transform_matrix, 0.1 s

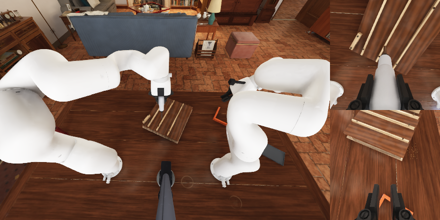R 415 -354 250, 0 64 -77, 100 0 0, 17. L 364 36 281, -1 0 -100, 5 -100 0, 34. Camera -87 2 799, 59 2 -81, 3 -100 0
right matrix: -0.002 1.000 0.000 0.415 0.767 0.002 0.642 -0.354 0.642 0.001 -0.767 0.250; gripper: 0.017
left matrix: 0.998 0.054 -0.010 0.364 0.054 -0.999 0.001 0.036 -0.010 -0.001 -1.000 0.281; gripper: 0.034

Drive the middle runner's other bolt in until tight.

right matrix: -0.003 1.000 -0.001 0.415 0.766 0.003 0.643 -0.354 0.643 0.001 -0.766 0.250
left matrix: 0.999 0.039 -0.002 0.406 0.039 -0.999 -0.001 0.014 -0.002 0.001 -1.000 0.284; gripper: 0.000
